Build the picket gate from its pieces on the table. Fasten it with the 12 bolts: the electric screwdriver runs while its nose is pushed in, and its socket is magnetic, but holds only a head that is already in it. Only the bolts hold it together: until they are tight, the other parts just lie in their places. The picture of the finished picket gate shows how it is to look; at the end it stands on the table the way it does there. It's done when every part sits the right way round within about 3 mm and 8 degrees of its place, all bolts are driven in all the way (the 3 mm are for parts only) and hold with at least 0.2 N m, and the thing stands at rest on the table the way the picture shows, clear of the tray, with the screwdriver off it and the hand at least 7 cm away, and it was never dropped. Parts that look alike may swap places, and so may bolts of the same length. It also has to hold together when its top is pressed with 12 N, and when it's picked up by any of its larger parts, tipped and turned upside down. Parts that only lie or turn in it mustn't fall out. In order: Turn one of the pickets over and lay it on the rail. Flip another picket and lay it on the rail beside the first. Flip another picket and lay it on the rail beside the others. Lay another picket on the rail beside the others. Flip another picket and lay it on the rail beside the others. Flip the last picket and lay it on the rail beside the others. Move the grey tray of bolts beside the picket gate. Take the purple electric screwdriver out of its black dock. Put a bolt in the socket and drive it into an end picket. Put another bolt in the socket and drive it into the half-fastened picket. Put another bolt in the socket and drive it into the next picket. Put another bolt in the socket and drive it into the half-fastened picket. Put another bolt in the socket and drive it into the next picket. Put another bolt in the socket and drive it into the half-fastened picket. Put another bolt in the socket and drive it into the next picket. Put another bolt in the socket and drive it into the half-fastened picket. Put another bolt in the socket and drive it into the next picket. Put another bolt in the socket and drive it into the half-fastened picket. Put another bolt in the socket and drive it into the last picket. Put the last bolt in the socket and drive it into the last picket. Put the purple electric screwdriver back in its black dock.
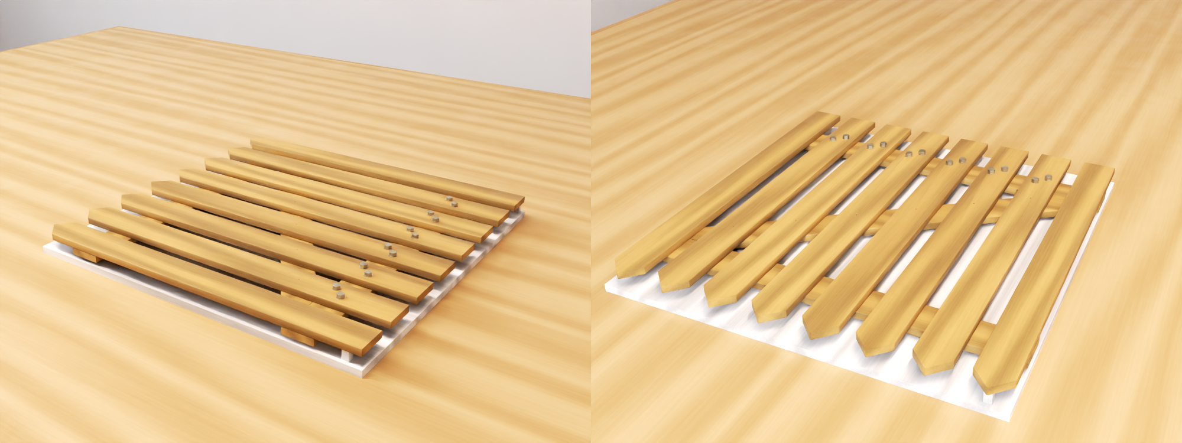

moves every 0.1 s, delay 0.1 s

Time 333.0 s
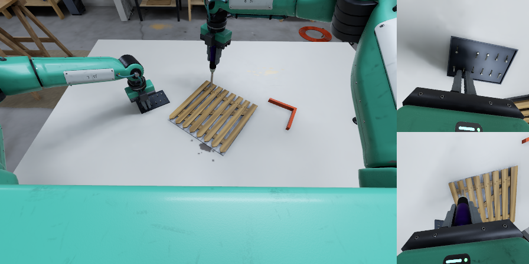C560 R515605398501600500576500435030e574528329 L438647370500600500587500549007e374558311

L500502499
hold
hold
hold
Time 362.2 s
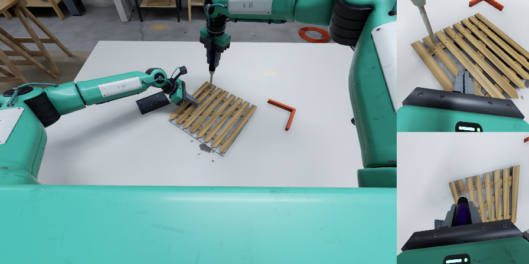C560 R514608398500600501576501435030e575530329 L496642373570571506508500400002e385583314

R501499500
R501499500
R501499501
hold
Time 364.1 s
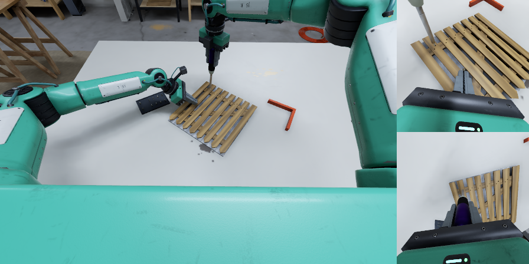C560 R514608399501600500576499435030e573531330 L496642373570571506508500400002e385583314

hold
hold
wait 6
R501499498
R501499497
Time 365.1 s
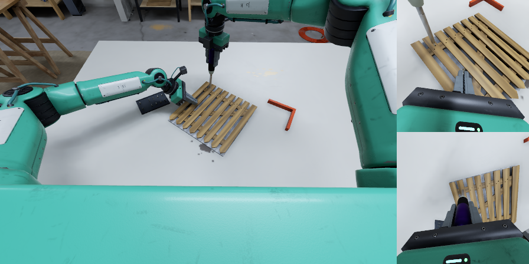C560 R514608399501600500576499435030e573531330 L496642373570571506508500400002e385583314

R501499497
R501499497
R501498497
R501498497
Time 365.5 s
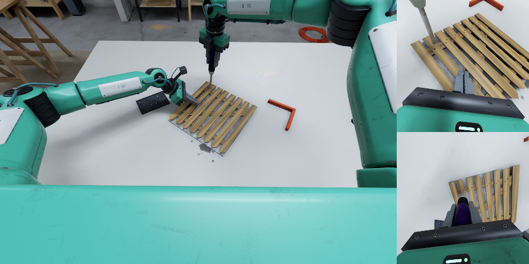C560 R514608398501600500576500435030e574531329 L496642373570571506508500400002e385583314

hold
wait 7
R501498499
R502499499
R502500499
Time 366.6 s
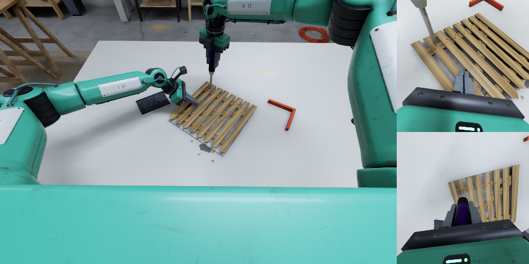C560 R514608398501600500576500435030e574530329 L496642373570571506508500400002e385583314

R502501499
R501502499
R501502499
R500501499
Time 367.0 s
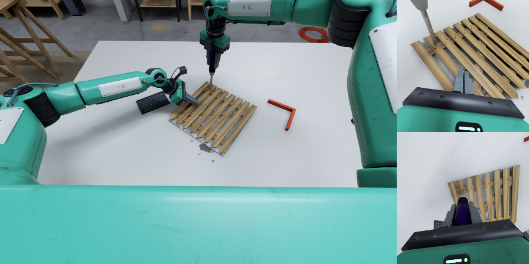C560 R514609398501600500576500435030e574531329 L496642373570571506508500400002e385583314

R500500498
hold
hold
hold
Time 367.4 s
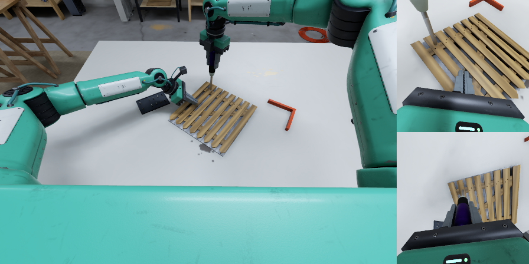C560 R514610398501600501576500435030e574531330 L496642373570571506508500400002e385583314

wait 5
R501500499
R502500498
hold
R502500497
hold
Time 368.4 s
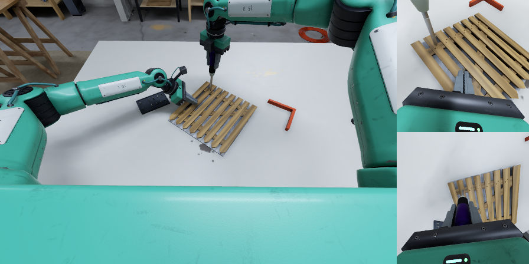C560 R514610397500600501576500435030e575531329 L496642373570571506508500400002e385583314

hold
hold
hold
hold
hold
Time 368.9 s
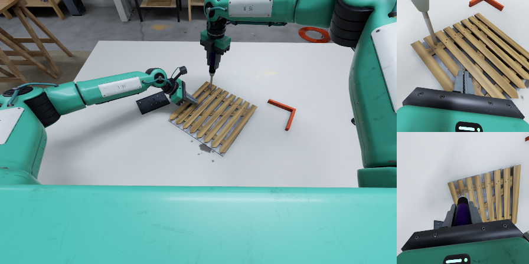C560 R515610397500600501576501435030e575531329 L496642373570571506508500400002e385583314

hold
hold
hold
R501500499 L501500499
R501501499 L500502499
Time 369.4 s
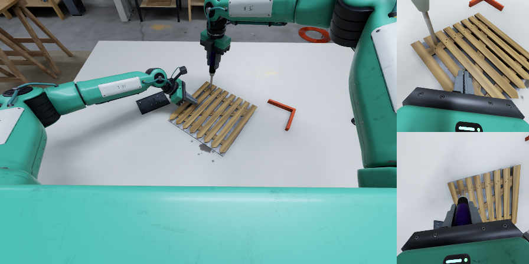C560 R515610397500600501576501435030e575531329 L496642373570571506508500400002e385583314

R501503499 L501504499
R501505499 L501504499
R501505498 L501504499
R501506498 L501504499
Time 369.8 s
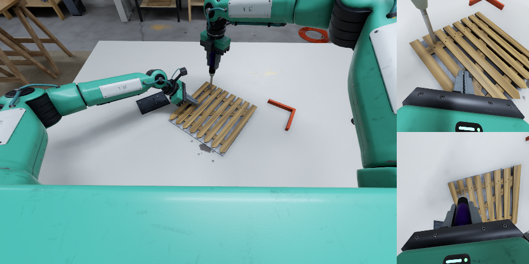C560 R515610398500600501576501435030e575531330 L496643373570571506508500400002e386584314

hold
L501503499
R502505499
hold
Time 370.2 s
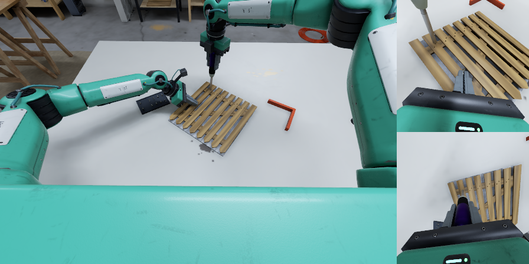C560 R515611398500600501576501435030e575532330 L496644374571571506508500400002e386585315

hold
R501505499
hold
hold
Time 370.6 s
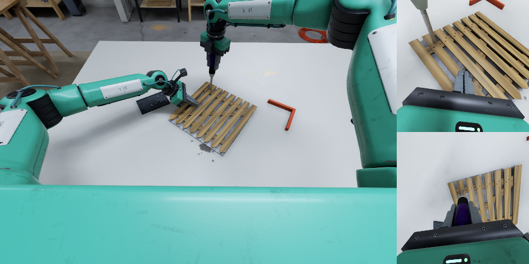C560 R515611398500600501576501435030e575532330 L497644374571570506508500400002e386585315

R502505498
hold
R502506498
hold
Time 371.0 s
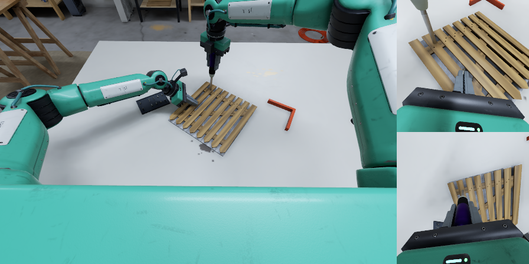C560 R515611398500600501576501435030e575532330 L497644374571570506508500400002e386585315

hold
hold
hold
hold
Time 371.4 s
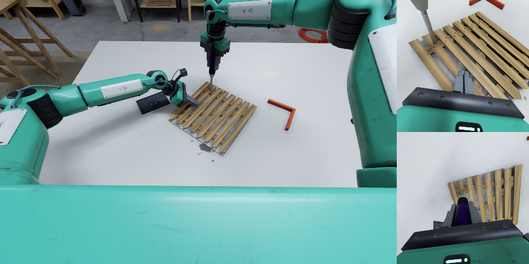C560 R515611398500600501576501435030e575532330 L497644374571570506508500400002e386585315

hold
hold
hold
R501506499
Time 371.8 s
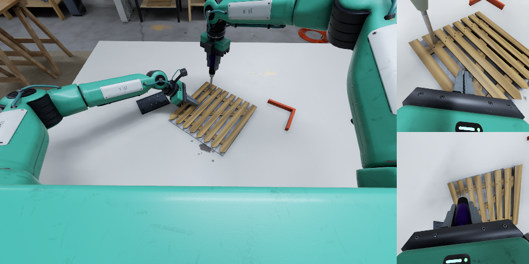C560 R515611398500600501576501435030e575532330 L497644374571570506508500400002e386585315

hold
hold
hold
hold
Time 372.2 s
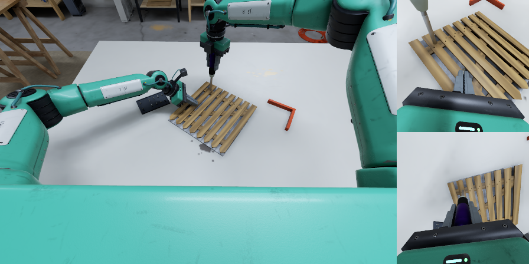C560 R515612398500600501576501435030e575532330 L497644374571570506508500400002e386585315

hold
hold
hold
hold
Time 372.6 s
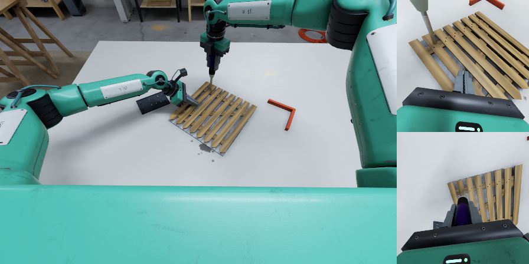C560 R515612398500600501576501435030e575532330 L497644374571570506508500400002e386585315

hold
R502505499
hold
R501506499
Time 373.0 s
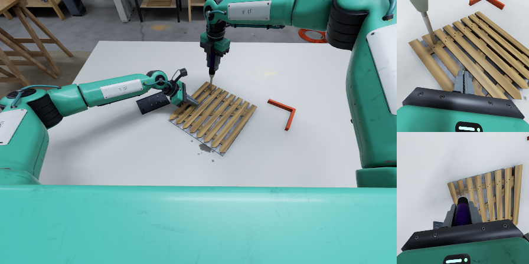C560 R515612398500600501576501435030e575533330 L497644374571570506508500400002e386585315

hold
hold
hold
R502506498
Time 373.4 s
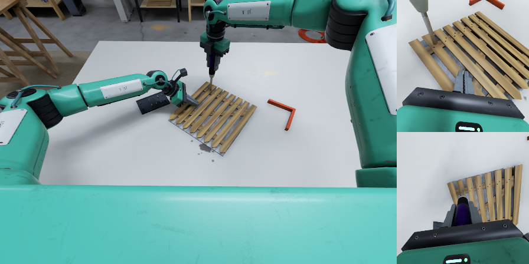C560 R515612398500600501576500435030e575533330 L497644374571570506508500400002e386585315

hold
hold
hold
hold
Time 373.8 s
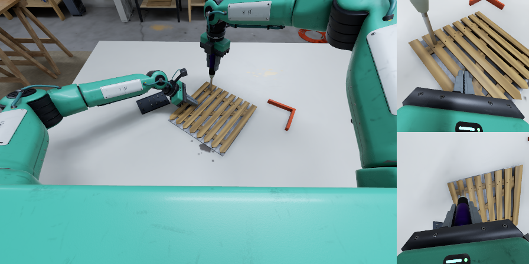C560 R515612398500600501577501436030e575533330 L497644374571570506508500400002e386585315

hold
hold
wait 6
R501504498499499499500
R502502499499497499500
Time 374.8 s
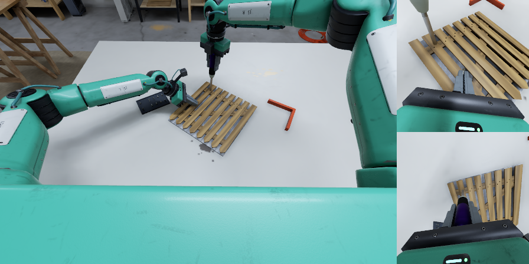C560 R515612398500600501576501435030e575533330 L497644374571570506508500400002e386585315

R502500499499495499500
R502498499499496499500
R502497498499497499500
R502494498
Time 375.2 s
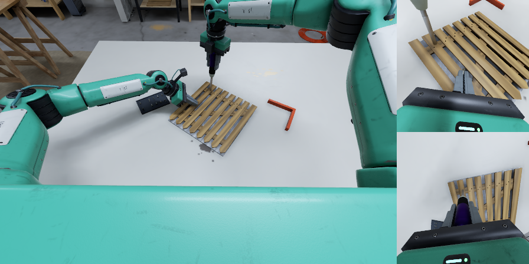C560 R515611398500600501580500440030e575532330 L497644373571570506508500400002e386585315

R502490498
R502486498
R500485499
R500489500
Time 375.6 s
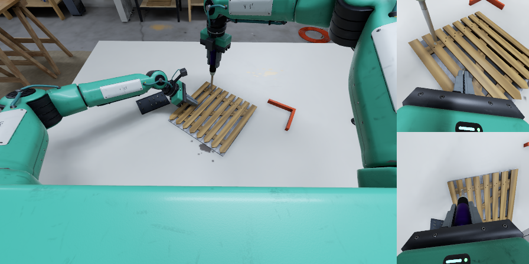C560 R515608397501600500580499440030e575531330 L496644373571570506508500400002e386585314

R500493500
hold
hold
hold
hold
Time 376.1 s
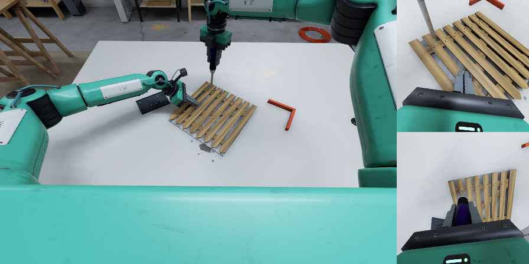C560 R515606397501600500580499440030e575530329 L497644373571570506508500400002e386585314

hold
hold
hold
hold
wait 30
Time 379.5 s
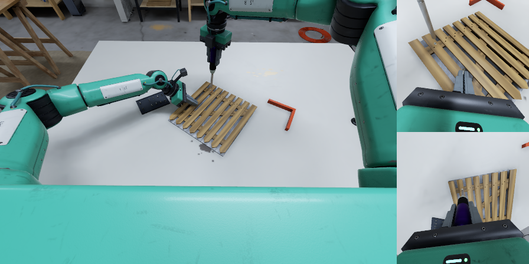C560 R515606397501600500580499440030e575530329 L497644373571570506508500400002e386585314

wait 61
R500497496500497500500 L500501499
R500494492500493500500 L501499499500500500500
R500489485501486500500e506491496 L503494498500500496500
R499483477500479500500 L506488496501500491500
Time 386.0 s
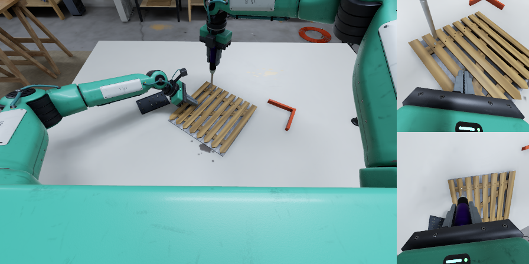C560 R515604395501600500584499446030e576529329 L497644373571570506508500400002e386584314

R498477470500472500500 L510483492502500484500
R498473467500468500500 L515479488502500477500
R499473465500465500500 L519478485502500473500
R499474465499464500500 L522475482502500472500
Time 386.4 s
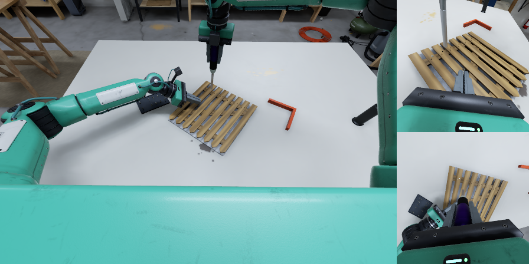C560 R514595383501600501599499485030e583521325 L501636370587550507508500400002e383592309

R499475465499465500500 L523475481502500475500
R498474466499465500500e514489492 L522476481502500480500
R498476468499466500500 L518481484501500487500
R499481470500469500500 L514487488501500494500
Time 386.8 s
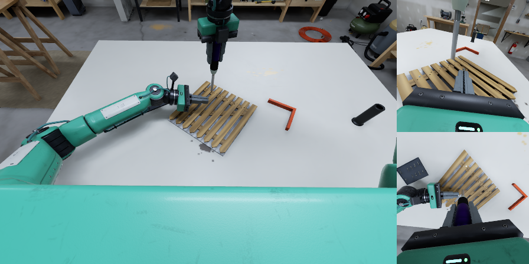C560 R513585370500600501593499536030e591516321 L510627363598520508508500400002e385609299

R499490476500476500500 L508494493
R500498484499484500500 L504497497
R500503491499492500500
R500505496
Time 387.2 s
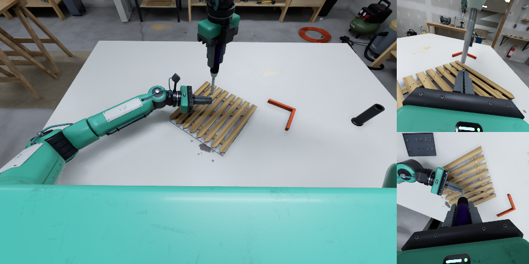C560 R513582361500600500578500563030e595515319 L513624361598517508508500400002e386612299

R500503498
R500501498 L500499498
hold
hold
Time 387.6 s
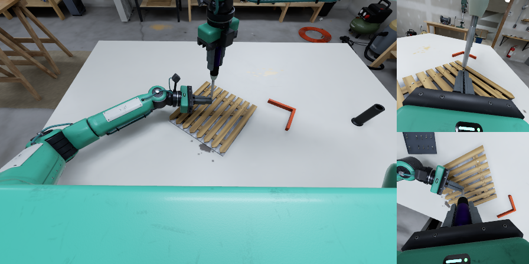C560 R513584361500600500577500563030e595516319 L513624360598517508508500400002e386612298

L500499499
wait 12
R501501498
R501503498
R501504498
R500504498
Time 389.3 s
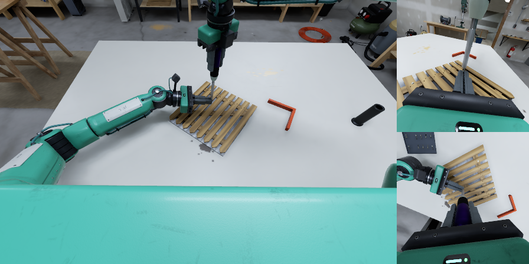C560 R513585360500600500577500563030e595516319 L513624360598517508508500400002e386611298

R500503498
hold
L500498499500500499500
hold
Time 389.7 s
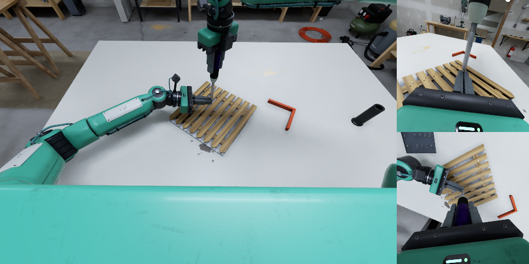C560 R513586360500600500577500563030e595517320 L513625360598517508508500400002e386611298

hold
hold
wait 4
R500500499500503500500
R500499499500509500500
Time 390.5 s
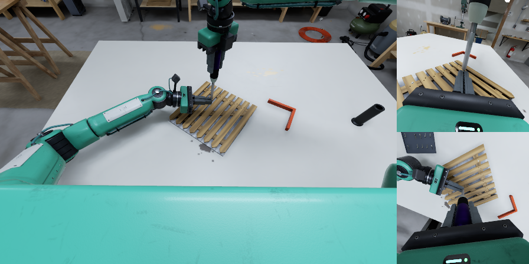C560 R513586360500600500577500563030e595517320 L513625360598517508508500400002e386612298

R500499499500521500500e496494499
R500499499500532500500
R500499499500538500500
R500500499500540500500
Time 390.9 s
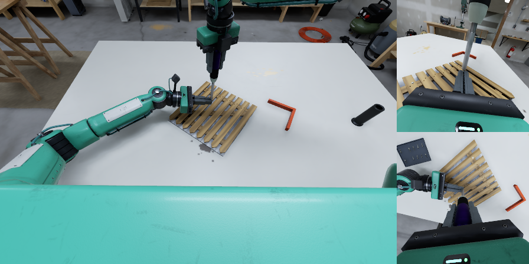C560 R512586360500600500592500539030e594514319 L513625360598517508508500400002e386612298

R500499500501540500500e494490497
R500499500501540500500
R500499500500540500500
R500500499500539500500
